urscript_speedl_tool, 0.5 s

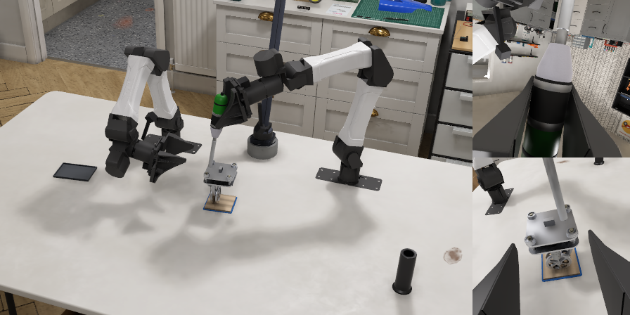R -126 985 1604, 95 22 -22, -22 -1 -97, 75. L -38 873 1578, -91 27 -32, 33 0 -94, 36. Camera 1150, 1 53 85, 100 -2 0

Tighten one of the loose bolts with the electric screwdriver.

speedl(in_tool([0.000, 0.000, 0.000, 0.00, 0.00, 0.00]), a=5) # right
rq_move(2) # right
speedl(in_tool([0.007, 0.002, 0.024, -0.01, 0.08, 0.00]), a=5) # left
rq_move(168) # left
